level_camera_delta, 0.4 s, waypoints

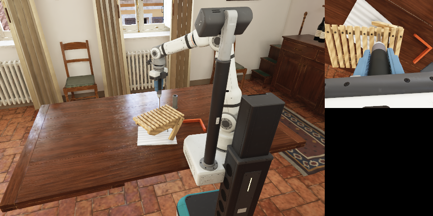R -23 561 1195, -1 100 0, 68 0 73, 31. Base. Camera 874, 0 50 86, 100 0 0

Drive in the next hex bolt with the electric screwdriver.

R503465501500501500470 B500500500
